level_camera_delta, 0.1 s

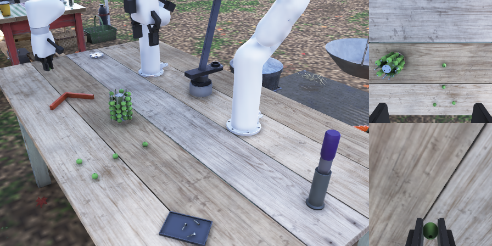R -633 552 1476, 0 100 1, -41 1 -91, 16. L -121 298 1028, 0 100 0, 59 0 -81, 89. Camera 644, 0 51 86, 100 0 0

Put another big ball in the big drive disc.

R540492466499489500492 L500500500500500500500
